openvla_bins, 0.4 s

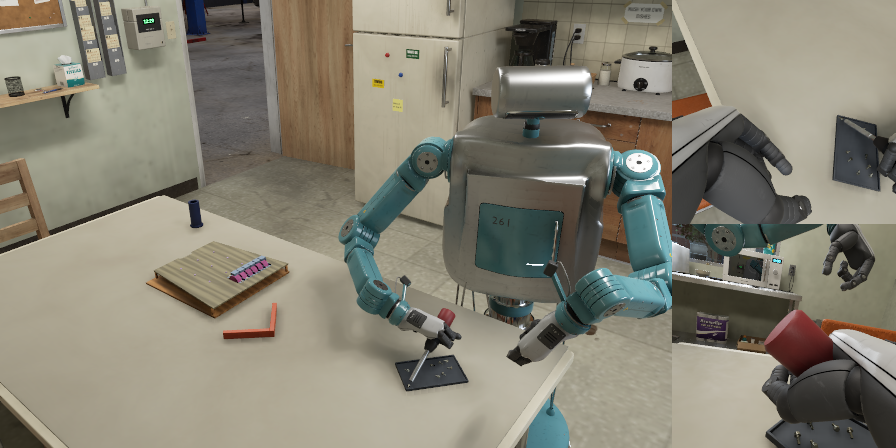R 280 292 1379, 66 64 39, 48 4 -88, 0, tips 35 65 102, 20 39 66, 6 39 66. L 365 242 1149, -7 30 95, 65 -71 27, 14, tips 15 -26 124, 15 -68 125, 7 -44 74. Base. Camera 899, -3 -90 -43

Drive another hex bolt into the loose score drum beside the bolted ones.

120 138 145 118 95 141 0 128 128 128 127 127 128 128 128 128 128 128 128 128 128 128 38 128 128 128 128 128 128 128 128 128 128 128 128
